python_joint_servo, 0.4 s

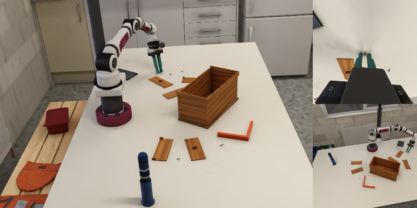R joints -73 71 47 -37 85 -72, 195 480 15, 15 -21 -97, 81 59 0, 14. Camera 363 -1603 975, -8 87 -49, 100 5 -8
arm.servo_j([-1.280, 1.247, 0.820, -0.645, 1.476, -1.260])
arm.gripper.move(0.014)

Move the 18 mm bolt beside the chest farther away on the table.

arm.servo_j([-1.267, 1.142, 0.998, -0.675, 1.379, -1.205])
arm.gripper.move(0.039)
